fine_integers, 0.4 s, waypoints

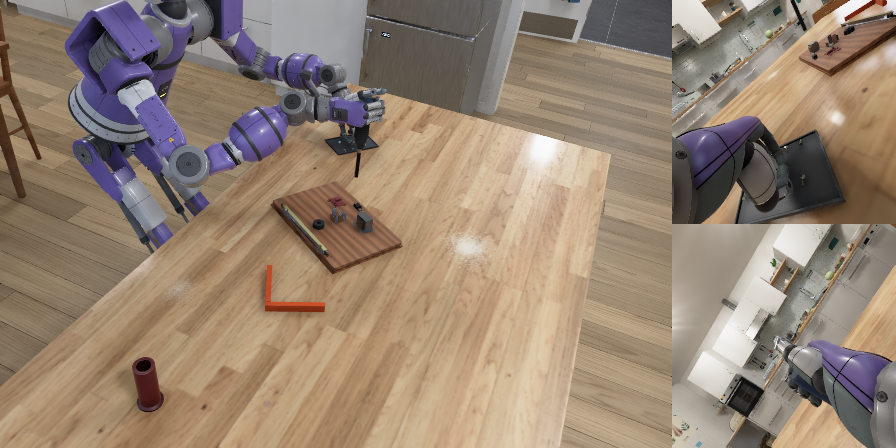R 656 76 1080, 52 85 8, 85 -52 2, 0, tips 66 95 80, 22 45 82, 5 42 80, -11 39 78. L 483 339 767, 7 -2 -100, -90 43 -7, 0, tips 17 -39 105, 19 -52 107, 7 -45 63, -10 -43 56. Base. Camera 1054 -1205 1717, -28 74 -62, 91 41 8
65622,7631,107992,-15175,-8774,-16672,0,6556,9465,8007,2160,4494,8202,467,4184,7973,-1122,3933,7764,48319,33891,76700,-16557,26106,-842,0,1744,-3930,10531,1914,-5206,10723,676,-4461,6283,-998,-4314,5567,0,0,0

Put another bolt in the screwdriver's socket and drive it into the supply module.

61878,16386,110453,-14588,-9332,-15977,0,6422,9526,8014,2154,4563,7726,477,4233,7500,-1130,3963,7411,50226,31939,83648,-10708,27019,-622,56,1827,-4187,10407,1939,-4936,10576,673,-4387,6341,-993,-4229,5629,-9,-10,-1
